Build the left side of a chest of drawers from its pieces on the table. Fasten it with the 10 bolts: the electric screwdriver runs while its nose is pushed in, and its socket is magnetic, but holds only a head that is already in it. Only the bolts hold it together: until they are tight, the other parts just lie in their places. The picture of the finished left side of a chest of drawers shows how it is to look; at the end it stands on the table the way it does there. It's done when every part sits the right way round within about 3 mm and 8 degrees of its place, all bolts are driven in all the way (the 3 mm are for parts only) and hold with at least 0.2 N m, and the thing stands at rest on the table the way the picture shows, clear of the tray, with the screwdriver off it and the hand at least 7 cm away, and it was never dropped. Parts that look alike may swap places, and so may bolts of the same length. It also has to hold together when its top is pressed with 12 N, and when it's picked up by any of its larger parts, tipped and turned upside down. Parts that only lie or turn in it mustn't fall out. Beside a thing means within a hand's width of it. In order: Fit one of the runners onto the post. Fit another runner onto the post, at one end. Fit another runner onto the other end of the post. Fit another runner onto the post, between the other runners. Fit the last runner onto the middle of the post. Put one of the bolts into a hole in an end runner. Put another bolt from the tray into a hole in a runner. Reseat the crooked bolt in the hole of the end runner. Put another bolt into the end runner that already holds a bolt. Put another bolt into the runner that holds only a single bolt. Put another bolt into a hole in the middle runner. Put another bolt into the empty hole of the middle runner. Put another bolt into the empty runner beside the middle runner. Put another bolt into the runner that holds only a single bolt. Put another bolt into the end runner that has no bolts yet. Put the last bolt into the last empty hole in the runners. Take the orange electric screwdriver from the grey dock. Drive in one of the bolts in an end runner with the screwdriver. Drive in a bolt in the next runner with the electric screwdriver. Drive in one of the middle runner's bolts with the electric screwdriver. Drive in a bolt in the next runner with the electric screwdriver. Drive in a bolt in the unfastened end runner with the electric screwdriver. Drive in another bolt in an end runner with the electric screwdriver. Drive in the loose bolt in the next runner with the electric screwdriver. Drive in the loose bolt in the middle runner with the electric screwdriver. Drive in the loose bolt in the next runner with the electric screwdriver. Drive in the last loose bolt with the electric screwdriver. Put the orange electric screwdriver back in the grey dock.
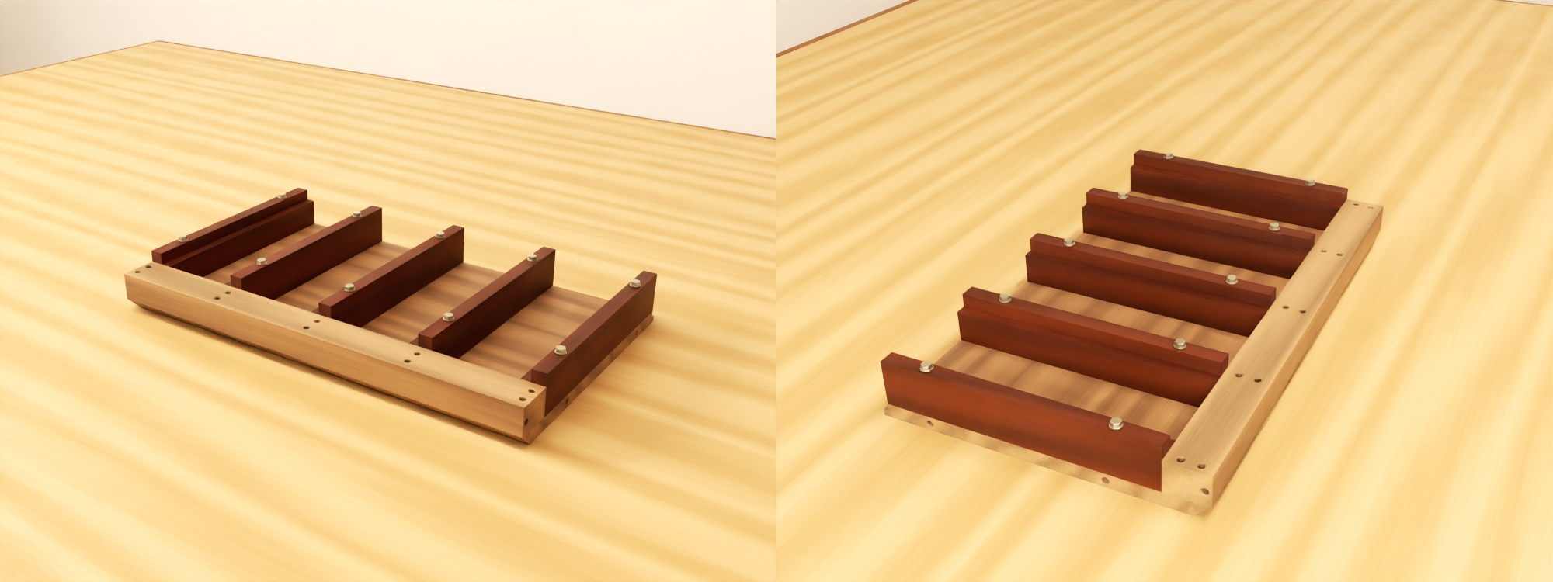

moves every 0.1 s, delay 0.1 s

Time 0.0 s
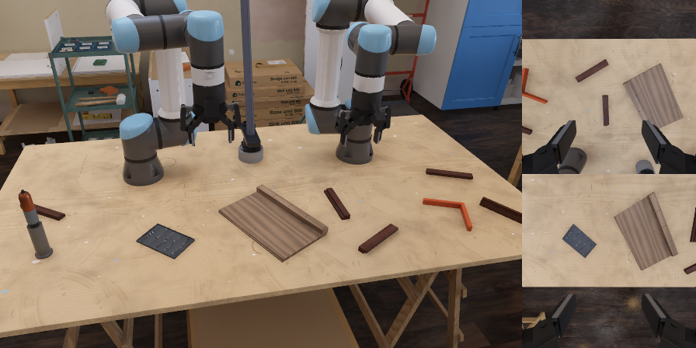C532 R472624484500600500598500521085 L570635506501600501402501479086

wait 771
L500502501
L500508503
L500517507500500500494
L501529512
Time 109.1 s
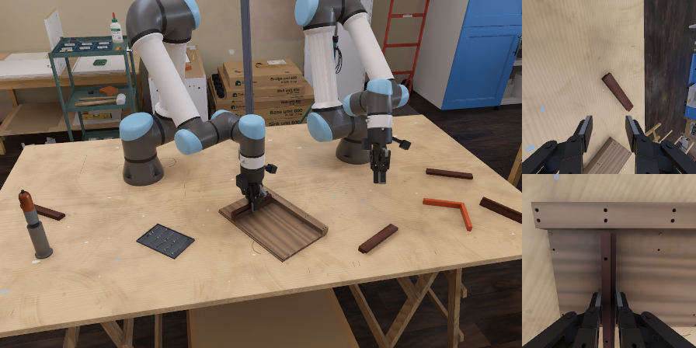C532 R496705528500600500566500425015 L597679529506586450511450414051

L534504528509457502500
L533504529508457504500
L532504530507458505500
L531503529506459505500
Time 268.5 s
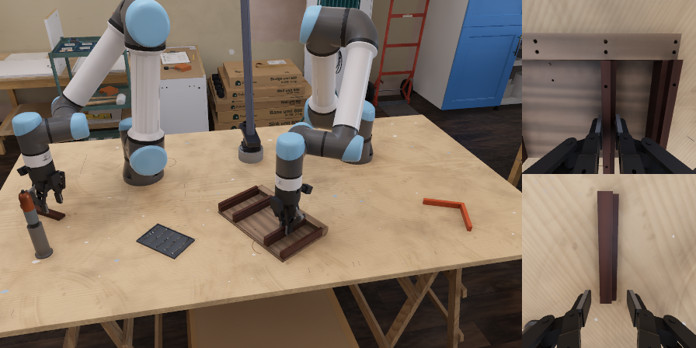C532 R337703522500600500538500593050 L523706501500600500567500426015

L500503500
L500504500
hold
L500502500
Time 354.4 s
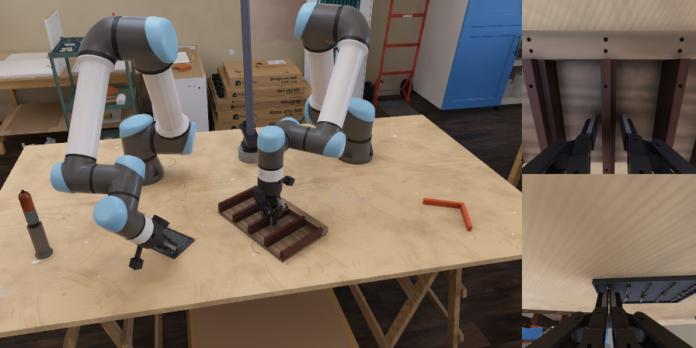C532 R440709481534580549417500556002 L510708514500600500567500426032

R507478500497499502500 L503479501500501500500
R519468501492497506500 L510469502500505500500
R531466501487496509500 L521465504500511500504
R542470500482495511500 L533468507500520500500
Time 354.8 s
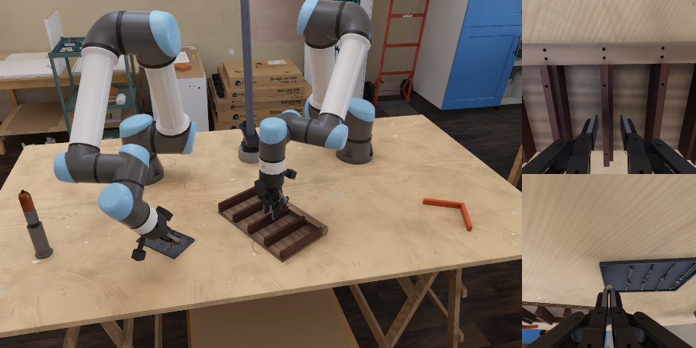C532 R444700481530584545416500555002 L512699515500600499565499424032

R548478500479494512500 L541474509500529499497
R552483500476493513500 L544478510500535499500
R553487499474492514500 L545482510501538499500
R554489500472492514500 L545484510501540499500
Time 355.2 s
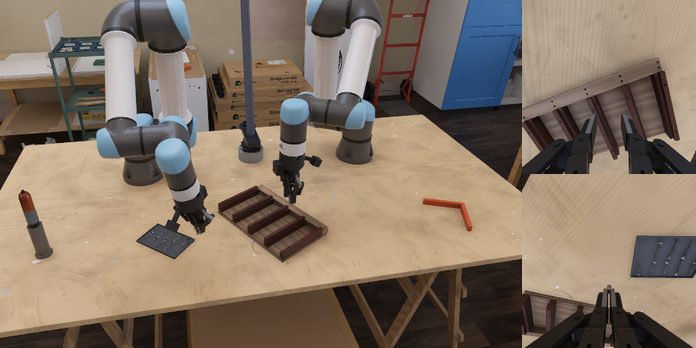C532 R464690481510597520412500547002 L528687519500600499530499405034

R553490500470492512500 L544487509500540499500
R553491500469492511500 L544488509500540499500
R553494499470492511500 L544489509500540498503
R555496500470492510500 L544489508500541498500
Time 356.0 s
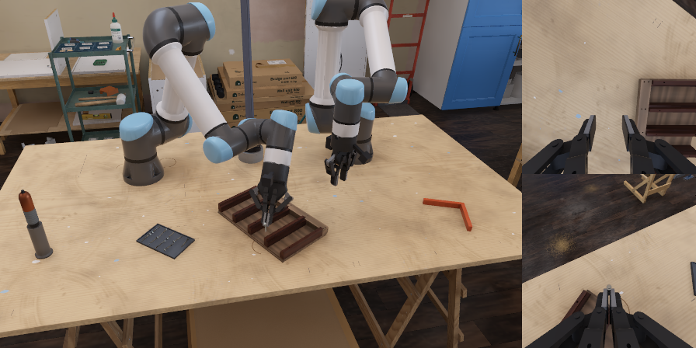C532 R510684481484579441403500526002 L566676527500600499422500438037

R531527501486496503500 L547489511500537499503
R516526500 L546490511500531499500
R505520500 L542491510500525499500
R501513499 L533493508501517499500
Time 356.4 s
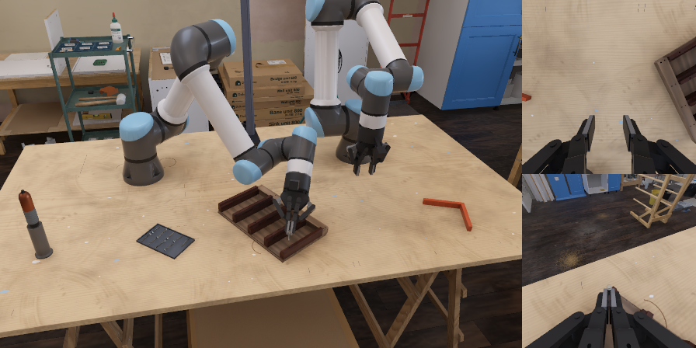C532 R524692481484565426402500521002 L586672532499600499401499488041

R500508499 L521495505501510499500
L510497502
R500501500499500500500
hold
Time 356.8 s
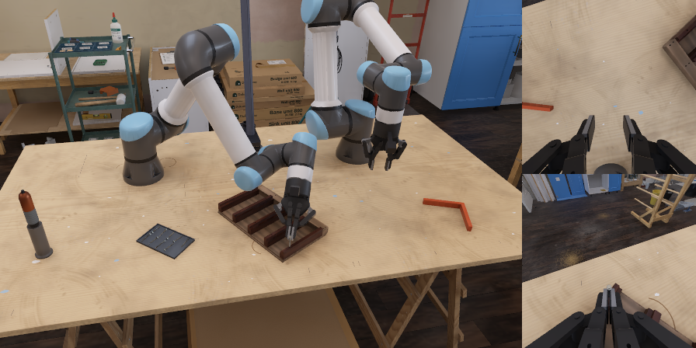C532 R525696481484565425402500521002 L596669535499600500400499505040

hold
hold
hold
hold
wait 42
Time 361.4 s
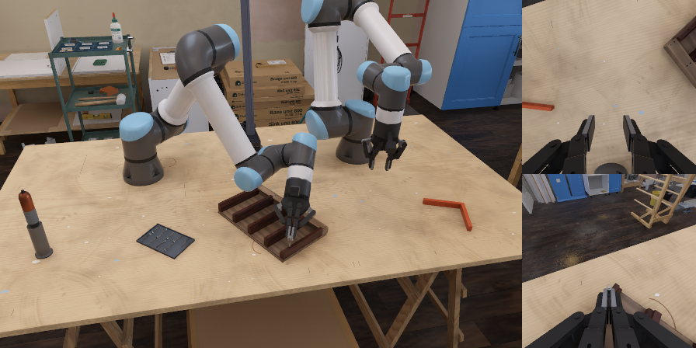C532 R525696481484564425402500521002 L596669535500600500400500505040

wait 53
R499501500
R499502501
R500502501
R501502501
R500502500
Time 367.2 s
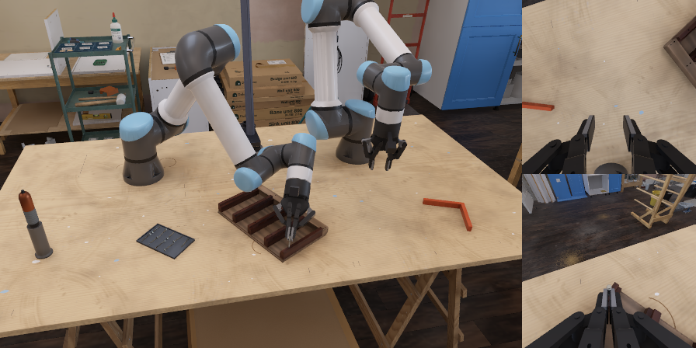C532 R525697482484564425402500521002 L596669535500600500400500505040

R500502500
R500502500
R500502500
R500502500
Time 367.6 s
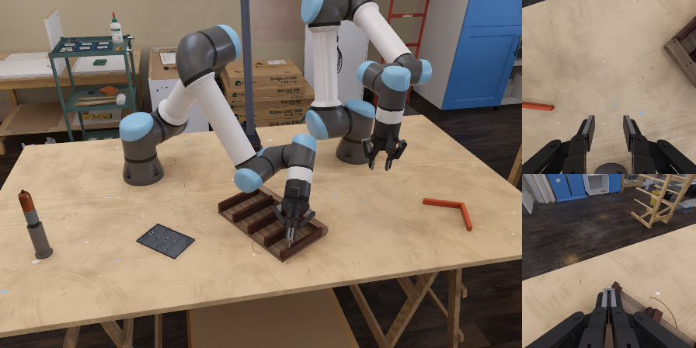C532 R525698482484564425402500521002 L596669535500600500400500505040

R500502500
R500503500
R500504500
hold
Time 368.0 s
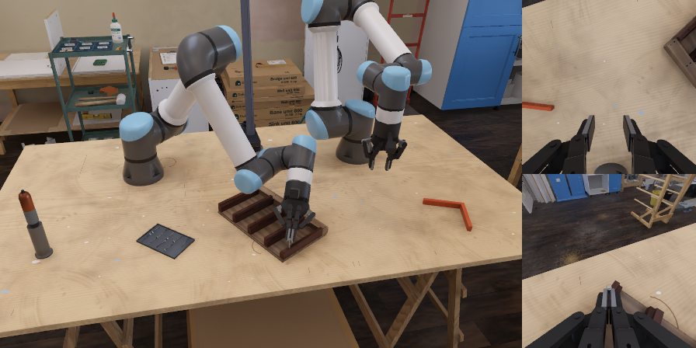C532 R525699482484564425402500521002 L596669535500600500400500505040

hold
R500500500
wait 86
R500500500500500500514
R500500500500500500505
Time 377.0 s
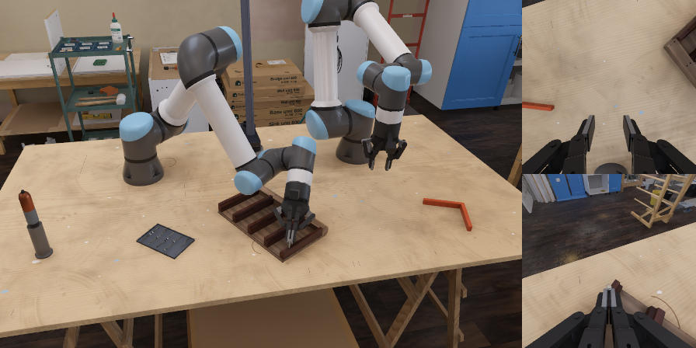C532 R525700482484564425402500521002 L596669535500600500400500505040

hold
R500494502
R500485507
R494478511503505499500
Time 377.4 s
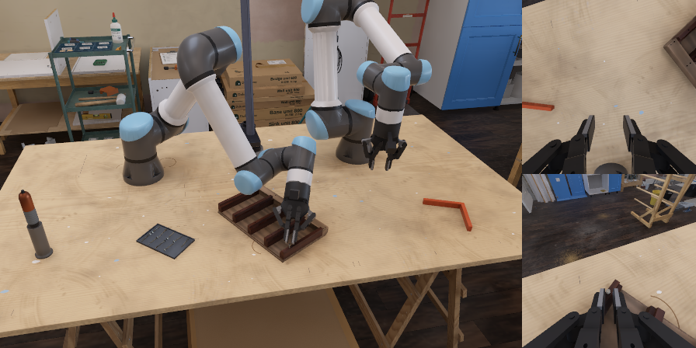C532 R525699482484564425402500521011 L596670535500600500400500505040

R485477512507514498500
R475479511511524496500
R467485510514533494500
R462490509515538491500
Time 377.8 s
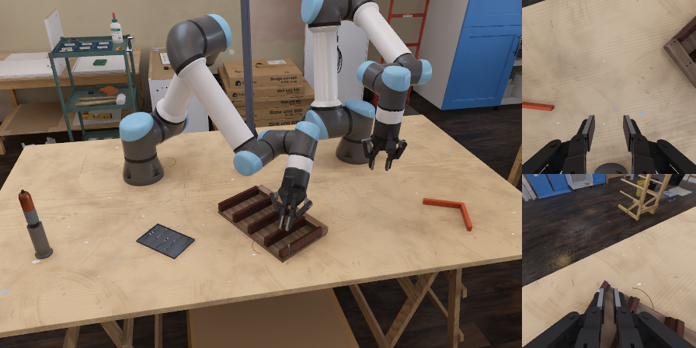C532 R519690486474571434408501539011 L596669535500600500400500505040

R462493507515541489500
R465497505514541487500
R468499504512541485500
R471500504509541483500
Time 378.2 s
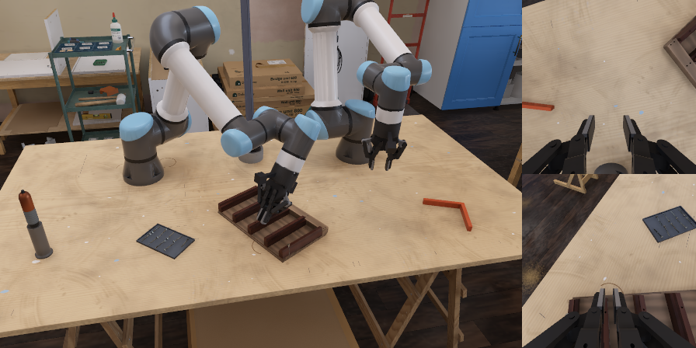C532 R503687489459586470444502583011 L596669535500600500400500505040

R473501503506542482500
R473502502504541481500
R472502502501541481500
R472502502497541481500
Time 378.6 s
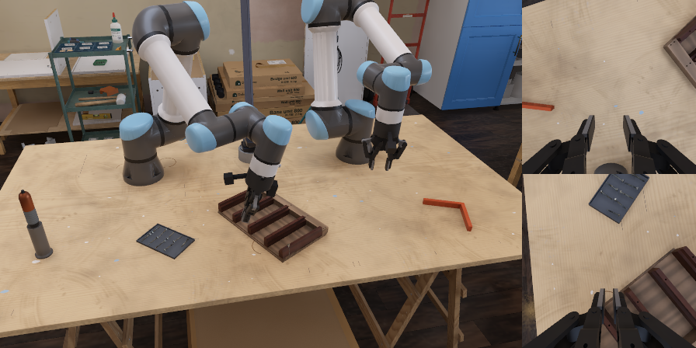C532 R491687491475597499501501600011 L596670535499600500400499505040

R473503502495541482500
R474504501492540484500
R474504500489540485500
R472504500487540487500
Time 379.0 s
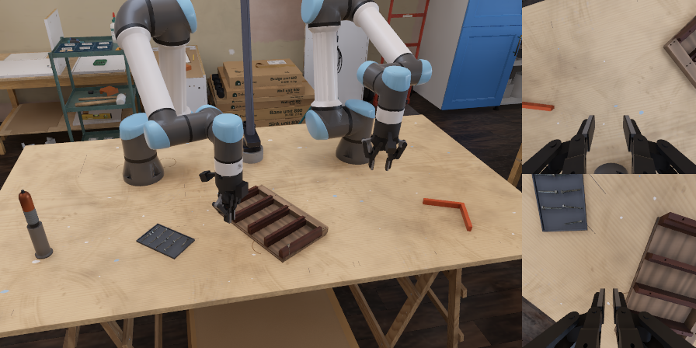C532 R480689491501600499558500581011 L596670535499600500400499505040

R471505500485539490500
R469506500483540492500
R468507500482541494503
R466510501482540498503
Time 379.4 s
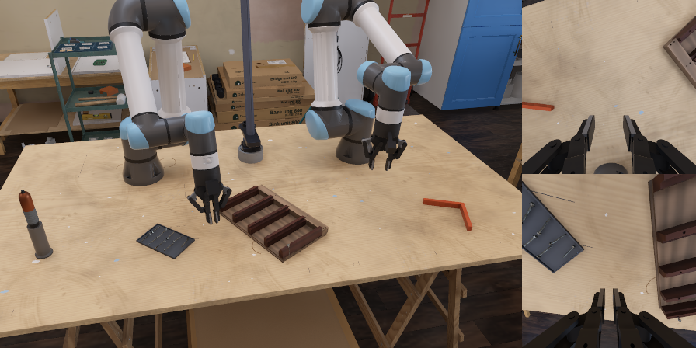C532 R467691491510596473594500534011 L596670535499600500400499505040

R464514501482540501496
R467520501483536503500
R473526502486530504500
R482526502491520504500
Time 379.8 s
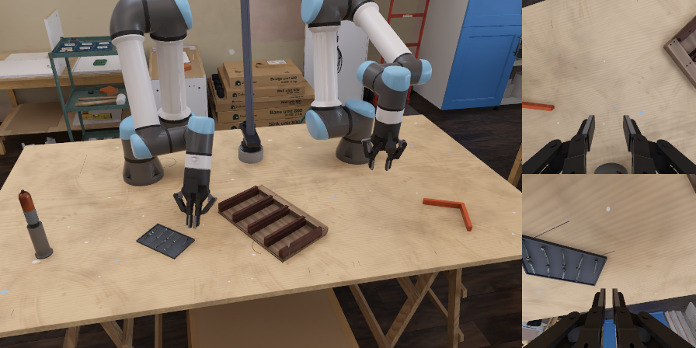C532 R452696492489585449597499477009 L596669535500600500400500505040

R492519500496509503500
R499511499
hold
hold
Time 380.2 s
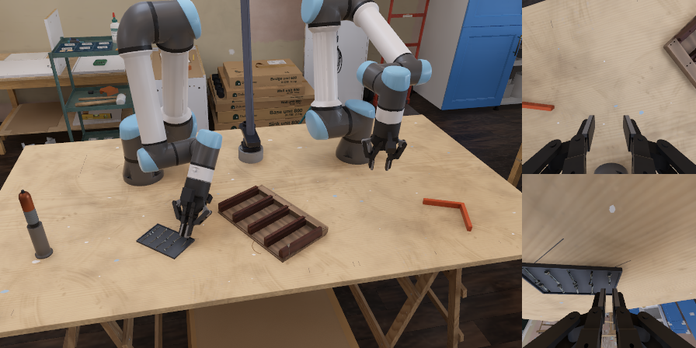C532 R448704492477581446591499459009 L596669535500600500400500505040

hold
hold
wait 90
R500503500
R499508500
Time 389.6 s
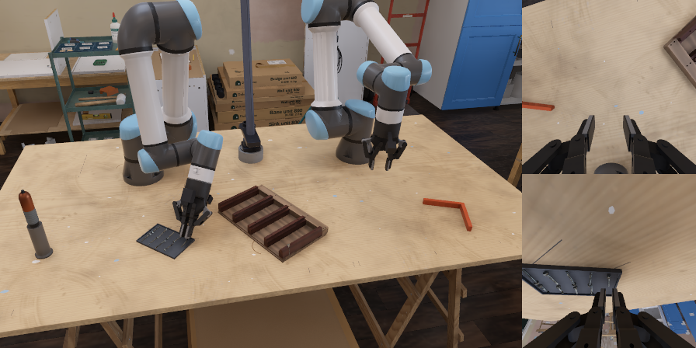C532 R448705492476581446591500459009 L596669535500600500400500505040

R499510500
R499508500
R500506500
R500503500
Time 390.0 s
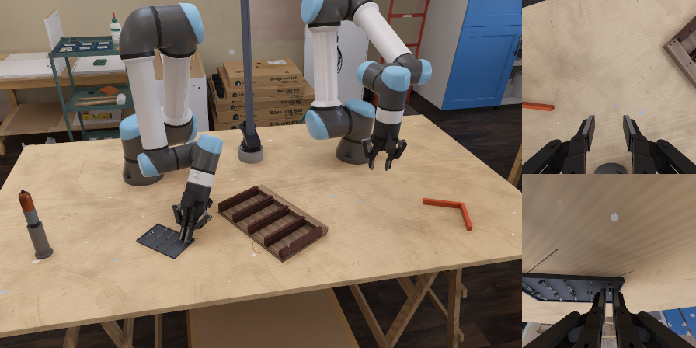C532 R447708492476581446591500459009 L596669535500600500400500505040

R500503500
R499502501
hold
R499502500500500500491
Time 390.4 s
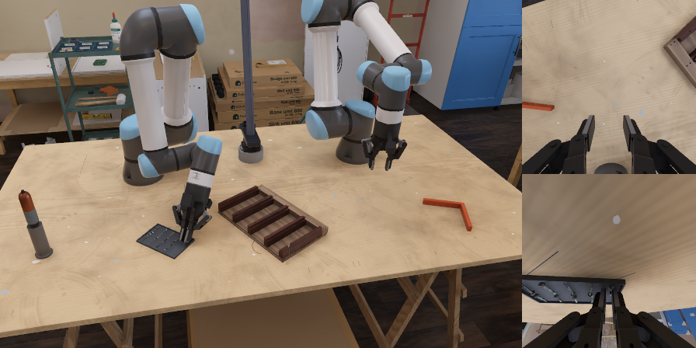C532 R447709492476580446591500459009 L596669535500600500400500505040

hold
R500501500
R500501500
hold
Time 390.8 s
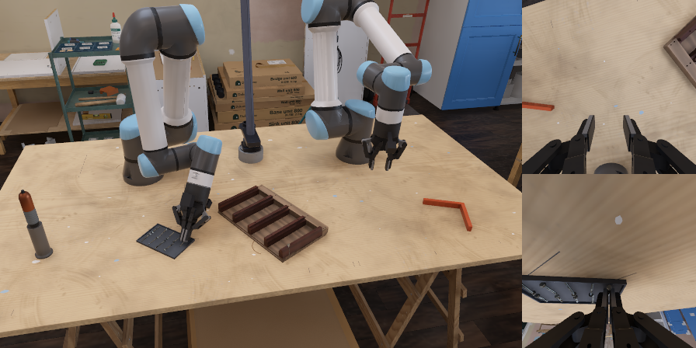C532 R447709492476580445591499459002 L596669535500600500400500505040

hold
hold
hold
hold
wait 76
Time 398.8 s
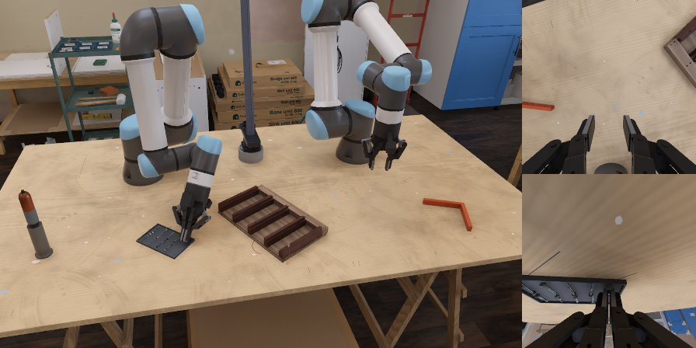C532 R447709492476580445591500459002 L596669535500600500400500505040

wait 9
R501494500
R502485500
R510477500504503498500
R520473501509506496500
R531473502513510494500
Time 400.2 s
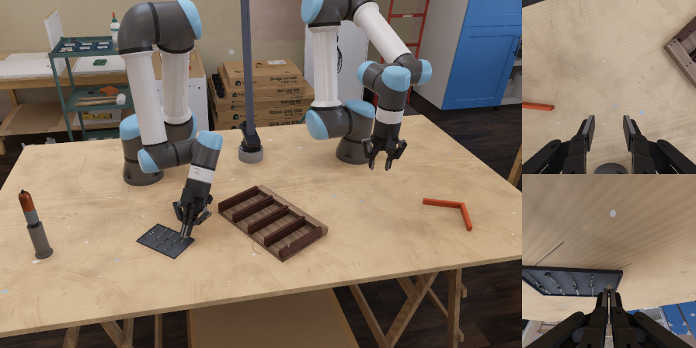C532 R449703492476581447591499458002 L596670535500600500400500505040

R541475502516512491500
R547479503519514488500
R550481504521516485500
R552484505521518482500
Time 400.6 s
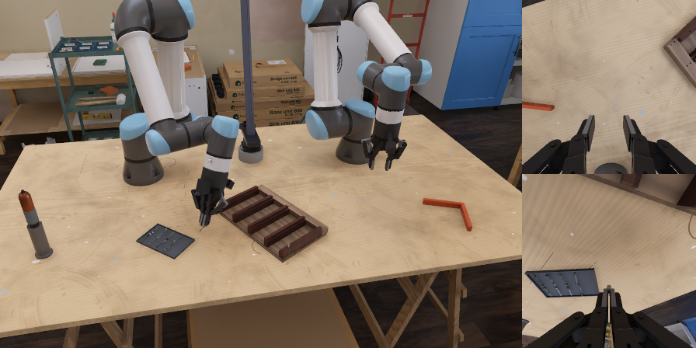C532 R465693493479593470582500443002 L596669535500600500400500505040

R553486504521519479500
R554489503520520477500
R555491502519520476500
R556493501517519474500
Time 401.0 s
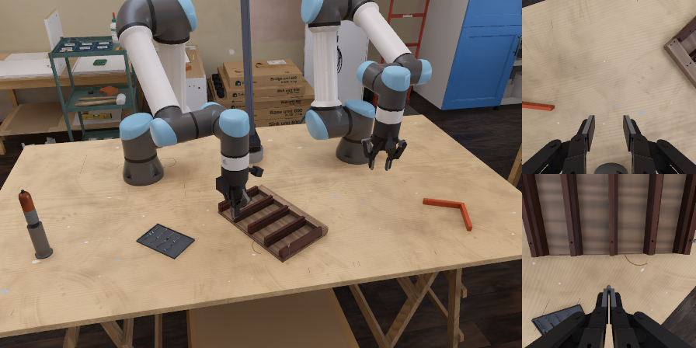C532 R488687496503600501562499422002 L596669535500600500400500505040

R557494499515519473500
R557495498512519473500
R557497498510519473500
R555502499508517474500
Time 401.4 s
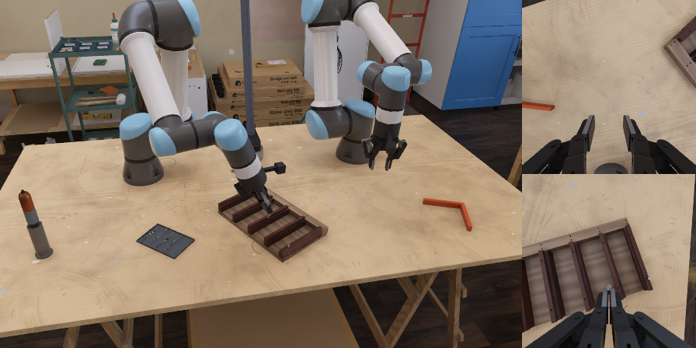C532 R512684496539590516538500408002 L596669535500600500400500505040

R553507500505515476500
R547515502503513480500
R539522503502510483500
R526525503501506488500
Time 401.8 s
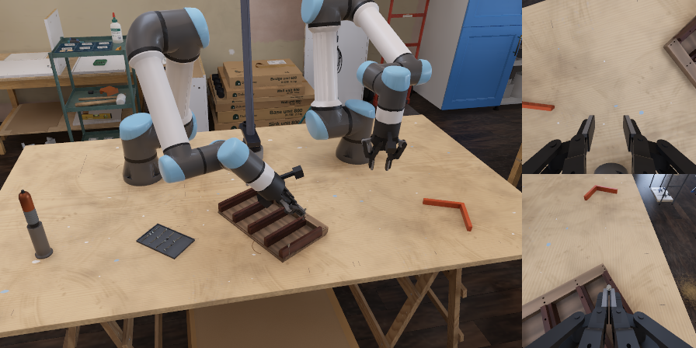C532 R534686496568572512516500401002 L596669535500600500400500505040

R511522502500503494500
R503515500
R500510499
hold
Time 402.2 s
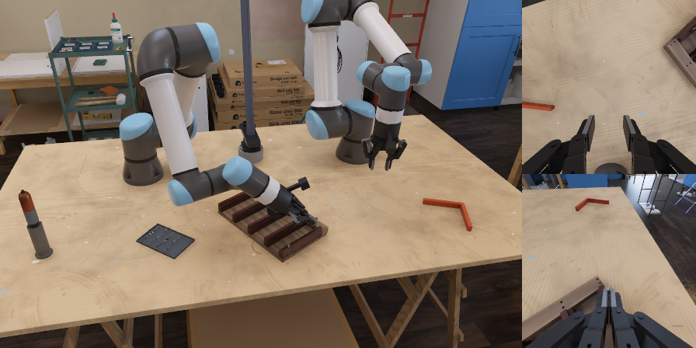C532 R541695497576564508511500401002 L596669535500600500400500505040

R500502500
hold
hold
hold
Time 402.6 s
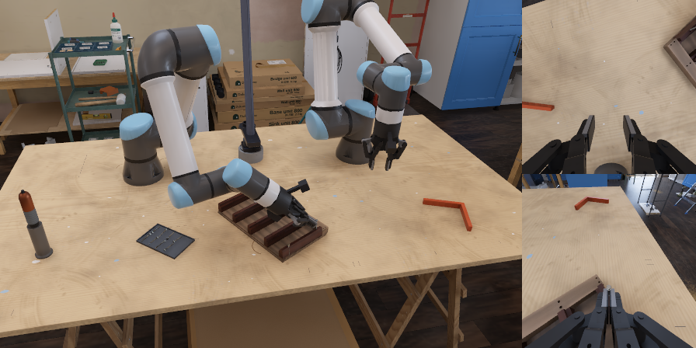C532 R541696496576564508511500401002 L596669535500600500400500505040

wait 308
R499499500
R497495503
R494491507
R486492516
R479496524
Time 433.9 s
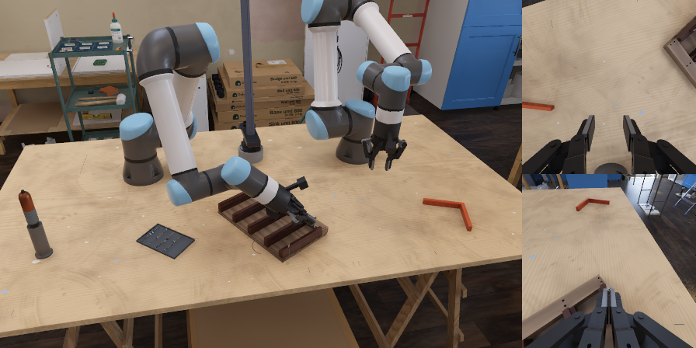C532 R540694498576564508510500401002 L596669535500600500400500505040

R477499526
R480502523
R486504516
R493506509
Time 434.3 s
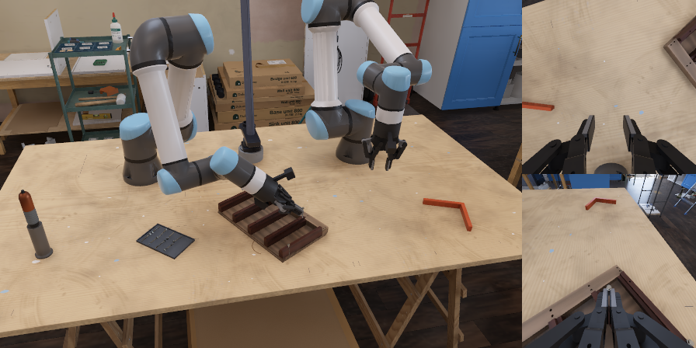C532 R531693508577564507510499401002 L596669535499600500400499505040

R498506504
R500505501
R500503500
hold
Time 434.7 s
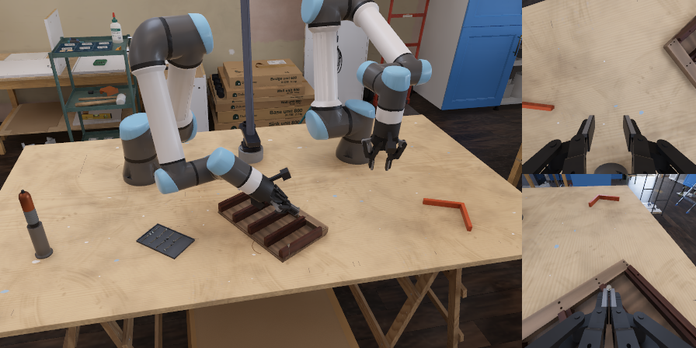C532 R529696510576564508510500401002 L596669535500600500400500505040

hold
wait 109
R500501500
R500503500
R500503500
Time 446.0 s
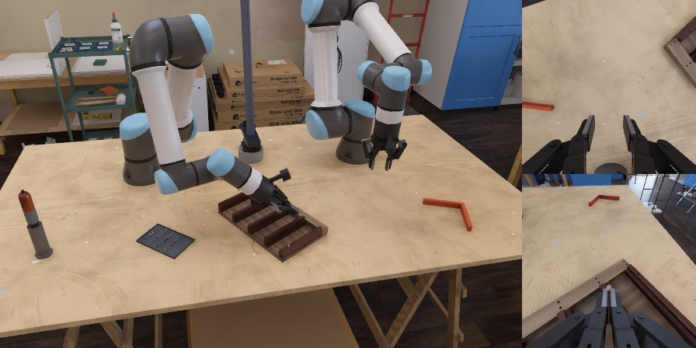C532 R529696510576564508511500401002 L596669535500600500400500505040

R500502500
R500502500
R500502500
hold
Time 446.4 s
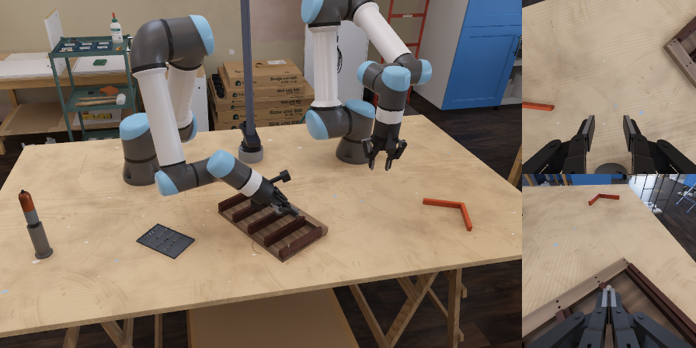C532 R529697510576564508511500401002 L596669535500600500400500505040

R500501500
R500502500
R500503500
R500504500
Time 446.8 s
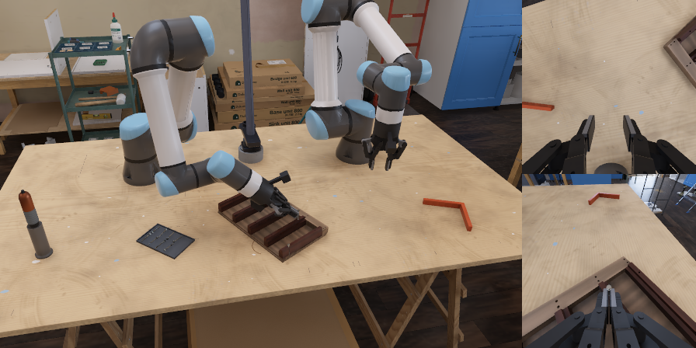C532 R529698510576564508511500401002 L596669535500600500400500505040

R500504500
hold
R500501500
hold
hold
